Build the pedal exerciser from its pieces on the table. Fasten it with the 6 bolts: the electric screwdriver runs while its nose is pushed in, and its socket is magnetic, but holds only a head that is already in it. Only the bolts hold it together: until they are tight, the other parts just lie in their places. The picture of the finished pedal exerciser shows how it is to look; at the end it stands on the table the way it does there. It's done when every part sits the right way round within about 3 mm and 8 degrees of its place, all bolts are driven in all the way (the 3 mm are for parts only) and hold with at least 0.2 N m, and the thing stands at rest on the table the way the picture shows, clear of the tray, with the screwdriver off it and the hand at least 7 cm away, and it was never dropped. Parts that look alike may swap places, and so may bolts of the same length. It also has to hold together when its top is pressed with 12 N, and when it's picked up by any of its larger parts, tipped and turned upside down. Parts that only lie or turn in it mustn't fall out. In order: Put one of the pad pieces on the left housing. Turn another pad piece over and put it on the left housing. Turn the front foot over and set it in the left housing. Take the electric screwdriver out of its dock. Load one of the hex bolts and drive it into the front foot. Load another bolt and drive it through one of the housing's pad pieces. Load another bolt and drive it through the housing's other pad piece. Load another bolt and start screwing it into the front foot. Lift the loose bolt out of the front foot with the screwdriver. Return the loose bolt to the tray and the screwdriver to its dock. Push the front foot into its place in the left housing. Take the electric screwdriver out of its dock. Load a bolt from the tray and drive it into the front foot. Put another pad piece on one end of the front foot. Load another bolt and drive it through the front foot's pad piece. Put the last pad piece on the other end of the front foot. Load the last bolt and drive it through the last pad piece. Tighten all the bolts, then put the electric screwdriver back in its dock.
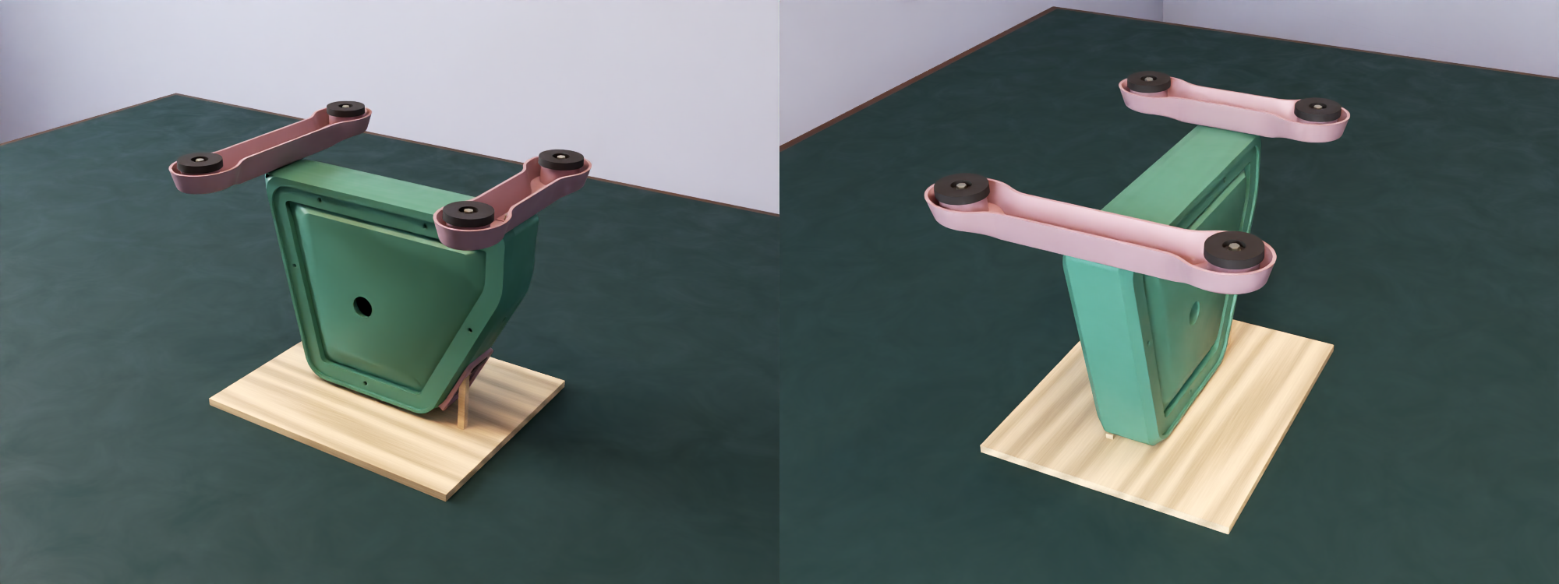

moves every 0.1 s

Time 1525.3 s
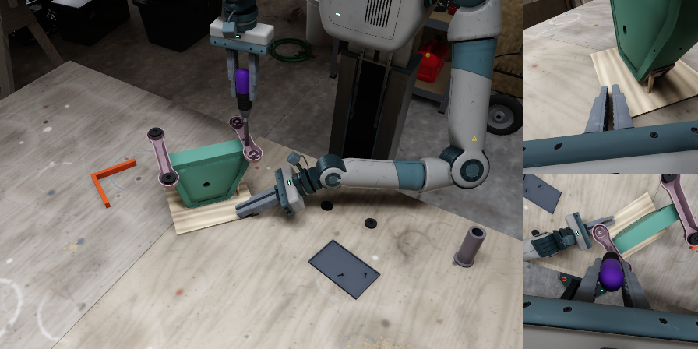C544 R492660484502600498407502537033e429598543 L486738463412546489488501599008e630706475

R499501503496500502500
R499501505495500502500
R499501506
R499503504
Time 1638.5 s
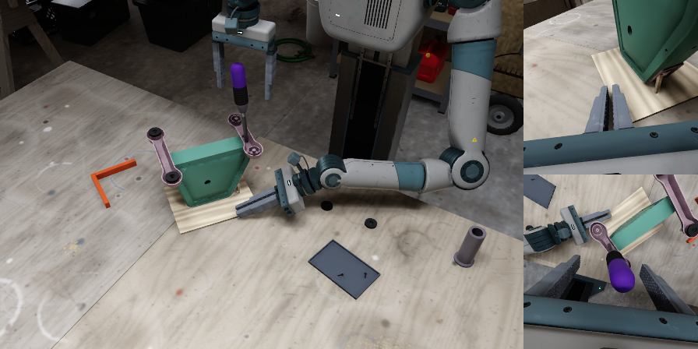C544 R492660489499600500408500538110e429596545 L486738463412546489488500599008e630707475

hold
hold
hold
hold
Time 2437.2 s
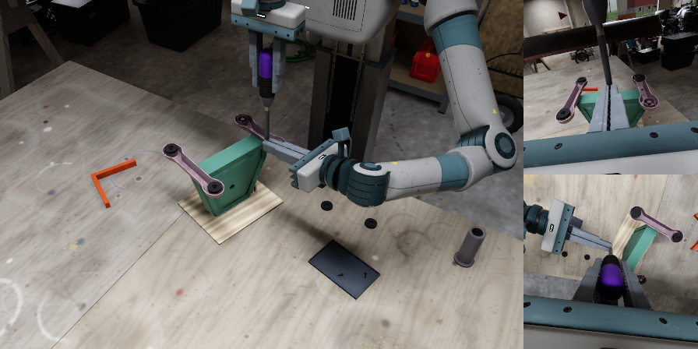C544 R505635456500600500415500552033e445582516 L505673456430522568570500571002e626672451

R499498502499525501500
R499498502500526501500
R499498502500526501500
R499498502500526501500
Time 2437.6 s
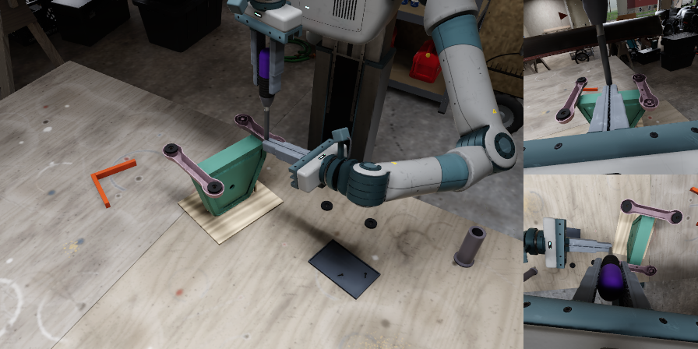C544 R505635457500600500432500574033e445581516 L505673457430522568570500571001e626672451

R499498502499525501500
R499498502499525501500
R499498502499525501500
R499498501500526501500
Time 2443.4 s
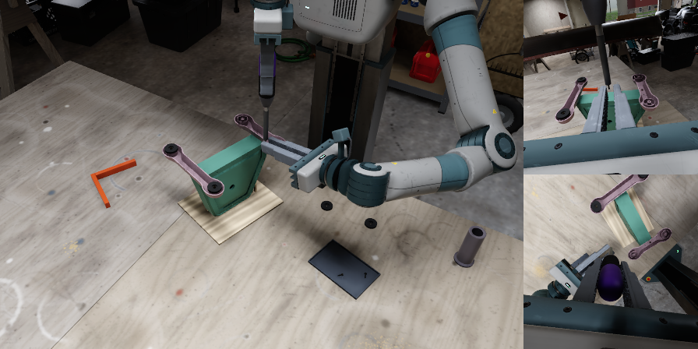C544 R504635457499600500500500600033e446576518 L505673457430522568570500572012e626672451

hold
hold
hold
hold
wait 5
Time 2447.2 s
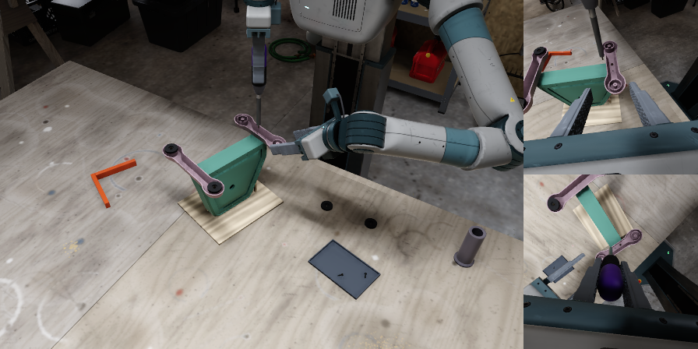C544 R500648486499600499500501600033e428580531 L516685472446560559574500567068e634662448

R499509516 L505507516493502494500
R500505509 L502504510496501496500
R500502505
hold
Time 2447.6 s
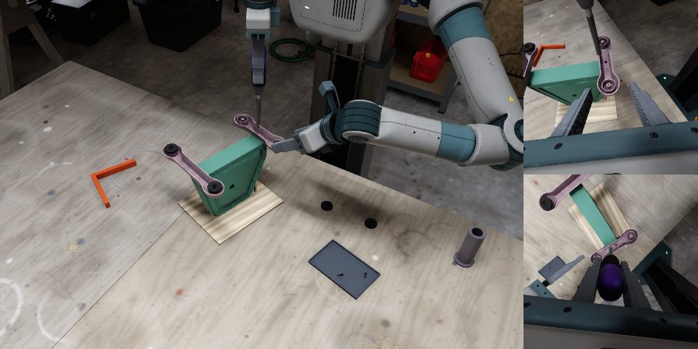C544 R500651490500600500500500600033e427581532 L517687476451567556575500566068e633660446

hold
L500499502
hold
hold
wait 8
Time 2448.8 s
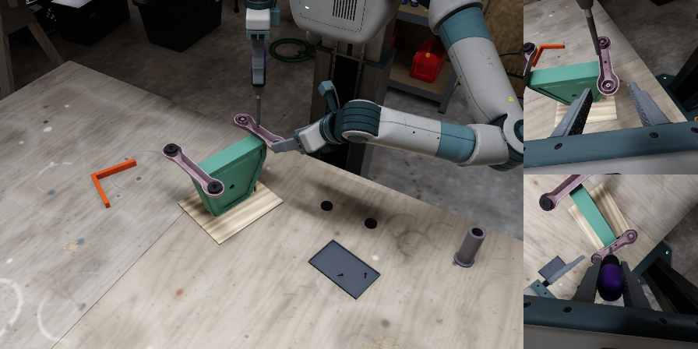C544 R500651490500600500500500600033e427581532 L517687476451567556575500566068e633660446

hold
hold
hold
hold
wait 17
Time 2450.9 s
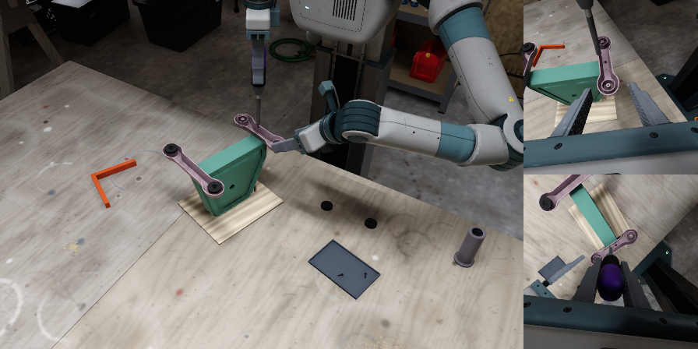C544 R500651490500600500500500600033e427581532 L517687476451567556575500566068e633660446

hold
hold
hold
hold
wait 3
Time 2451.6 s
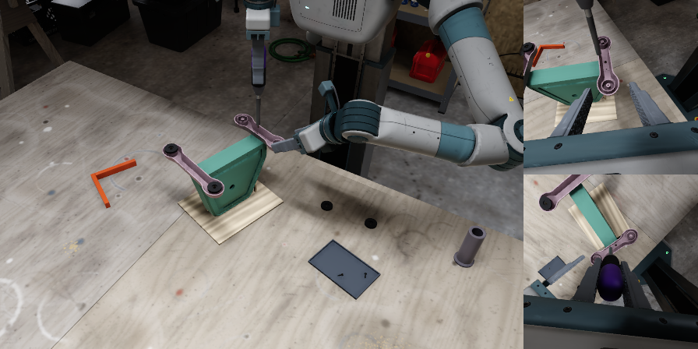C544 R500651490500600500500500600033e427581532 L517687476451567556575500566068e633660446

hold
hold
hold
hold
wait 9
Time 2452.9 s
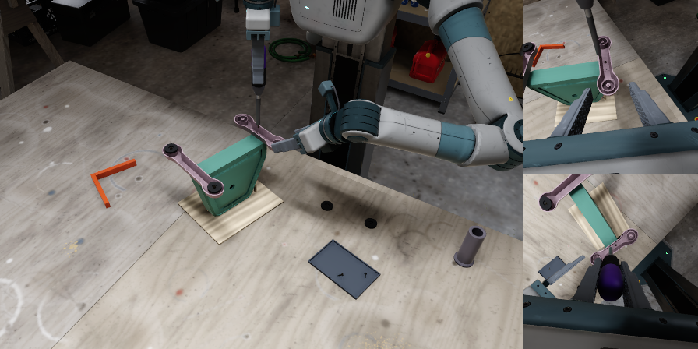C544 R500651490500600500500500600033e427581532 L517687476451567556575500566068e633660446

hold
hold
hold
hold
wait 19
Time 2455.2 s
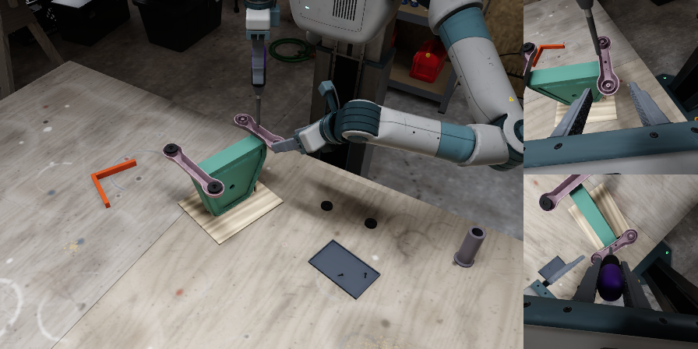C544 R500651490500600500500500600033e427581532 L517687476451567556575500566068e633660446

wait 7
L499500502
L496502504
L493505506
L489509508
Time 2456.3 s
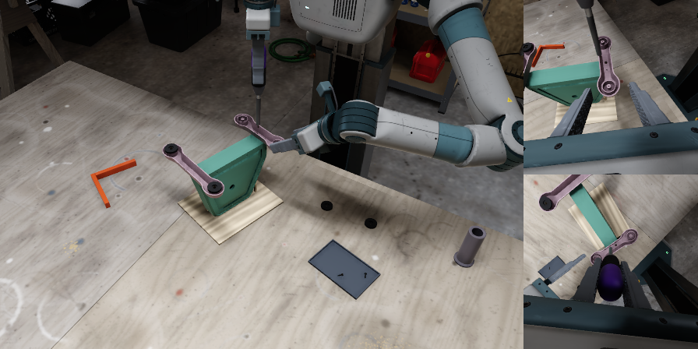C544 R500651490500600500500500600033e427581532 L516688476451567556575500566068e632661446

L486513510
L485514511
L486513511
L488511510
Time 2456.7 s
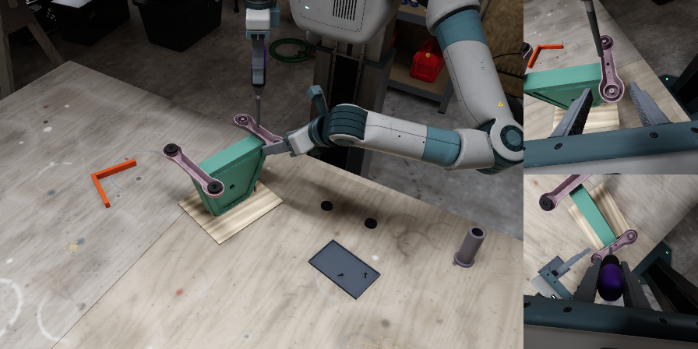C544 R500651490500600500500500600033e427581532 L511692480451567556575500566068e628664447

L491510508
L492508506
L493506504
L495503502
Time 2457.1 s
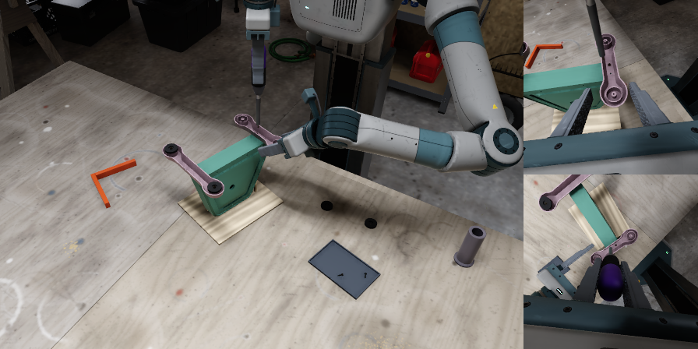C544 R500651490500600500500500600033e427581532 L509695481451567556575500566068e625666448

L497501501
hold
L499499501
hold
hold
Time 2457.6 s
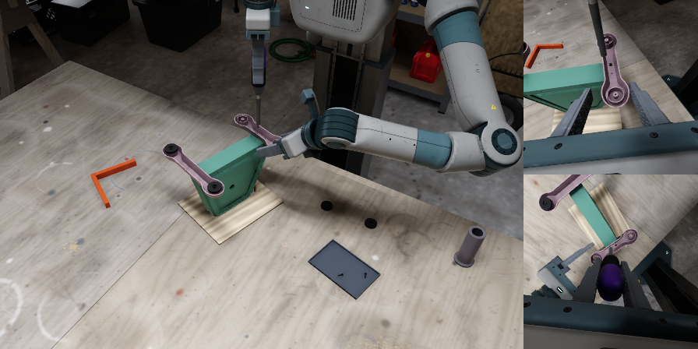C544 R500651490500600500500500600033e427581532 L508696481451567556575500566068e625667448

L500499501
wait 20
L499499501
hold
hold
L500499501
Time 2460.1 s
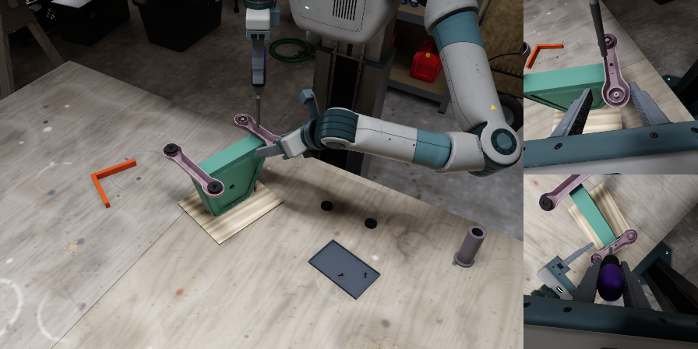C544 R500651490500600500500500600033e427581532 L508695481451567556575500566068e624667448

hold
hold
hold
hold
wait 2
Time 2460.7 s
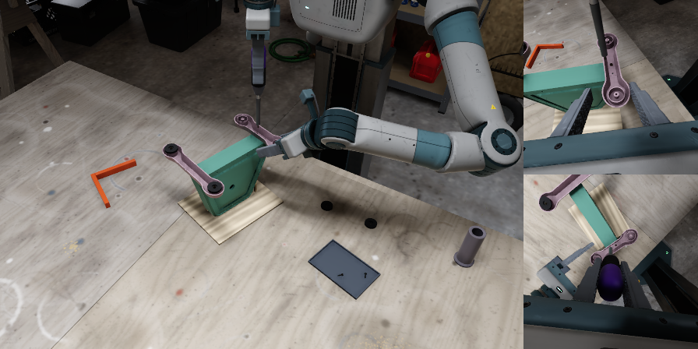C544 R500651490500600500500500600033e427581532 L508695481451567556575500566068e624667448

hold
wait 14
L500499501
hold
L499499500
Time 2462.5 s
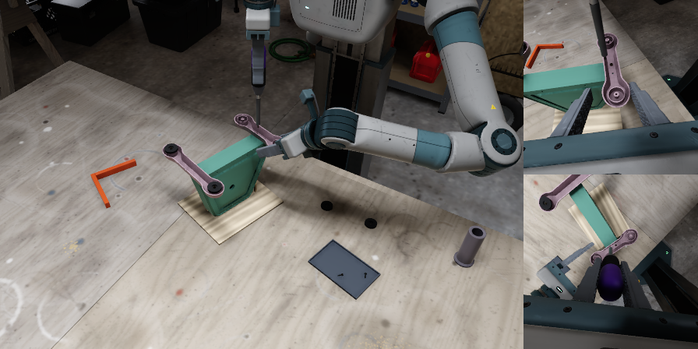C544 R500651490500600500500500600033e427581532 L508695481451567556575500566068e624667448

hold
hold
hold
hold
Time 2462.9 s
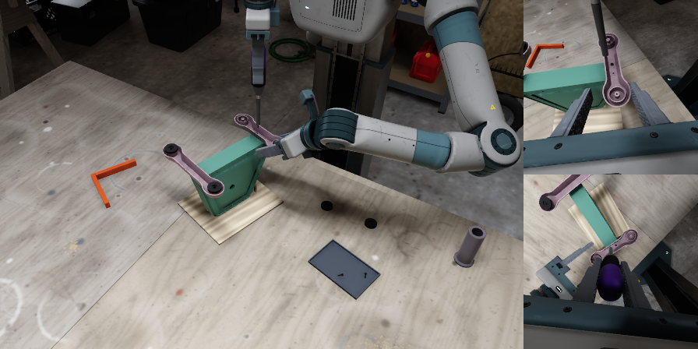C544 R500651490500600500500500600033e427581532 L508695480451567556575500566068e624666448

hold
hold
hold
hold
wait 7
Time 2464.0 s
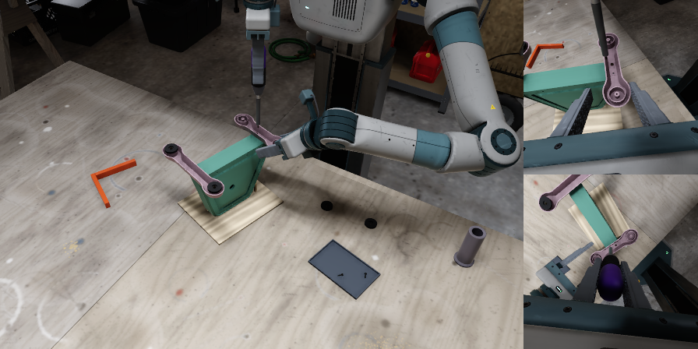C544 R500651490500600500500500600033e427581532 L508695480451567556575500566068e624666448

hold
hold
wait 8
L500499501
L499498500
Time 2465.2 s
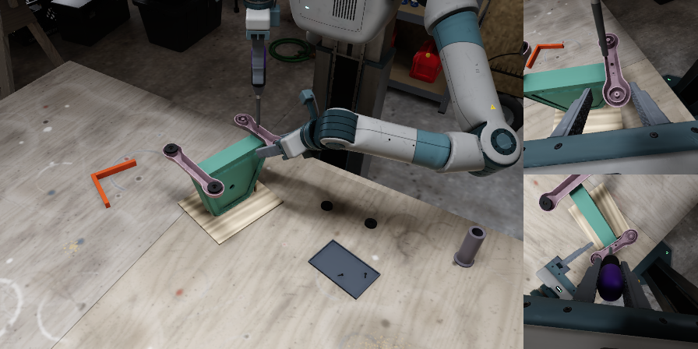C544 R500651490500600500500500600033e427581532 L508695480451567556575500566068e624666448

hold
hold
hold
hold
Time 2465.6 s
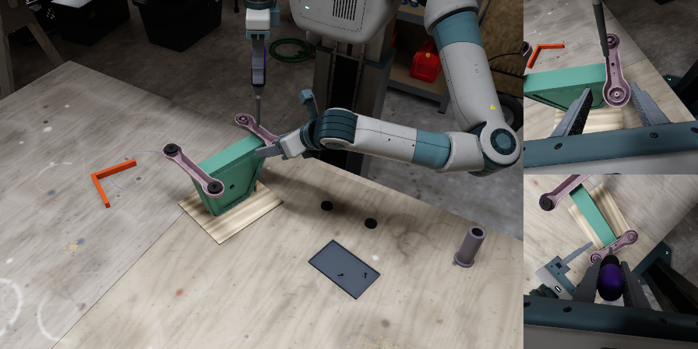C544 R500651490500600500500500600033e427581532 L507695480451567556575500566068e624666448

hold
hold
hold
hold
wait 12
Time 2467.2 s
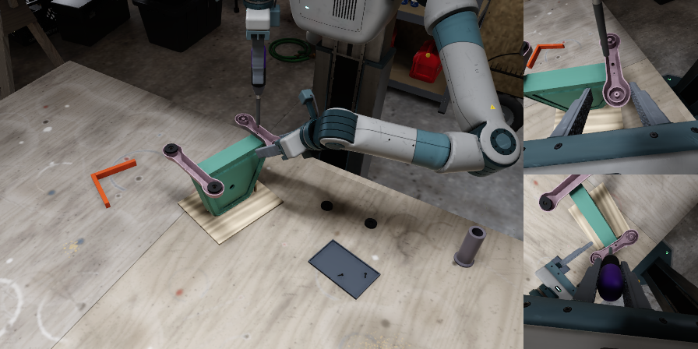C544 R500651490500600500500500600033e427581532 L507695480451567556575500566068e624666448

hold
hold
hold
hold
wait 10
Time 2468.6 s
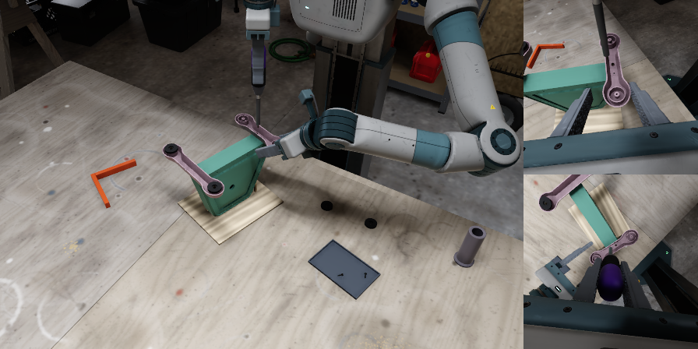C544 R500651490500600500500500600033e427581532 L507695480451567556575500566068e624666448

hold
hold
hold
hold
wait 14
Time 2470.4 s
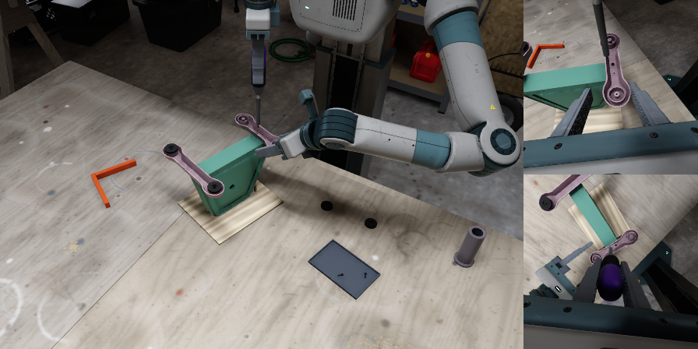C544 R500651490500600500500500600033e427581532 L507695480451567556575500566068e624666448

hold
hold
hold
hold
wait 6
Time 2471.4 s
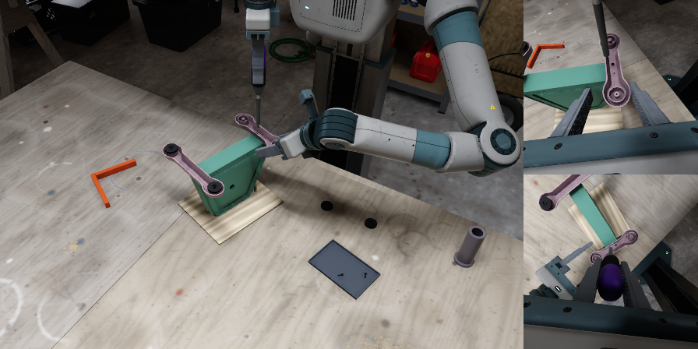C544 R500651490500600500500500600033e427581532 L507695480451567556575500566068e624666448

hold
hold
hold
hold
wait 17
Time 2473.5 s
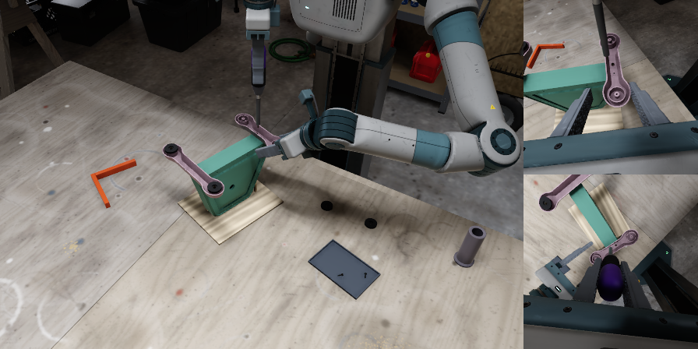C544 R500651490500600500500500600033e427581532 L507695480451567556575500566068e624666448

hold
hold
hold
hold
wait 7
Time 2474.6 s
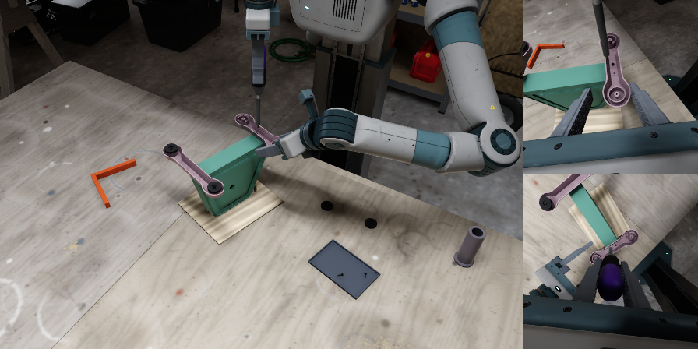C544 R500651490500600500500500600033e427581532 L507695480451567556575500566068e624666448

hold
hold
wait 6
R502500502
R504503502
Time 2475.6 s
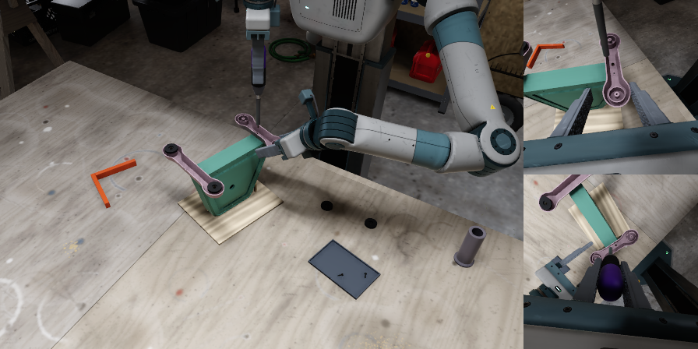C544 R500651490500600500500500600033e427581532 L507695480451567556575500566068e624666448

R506509502
R508514501
R507517502
R506517502e502510494
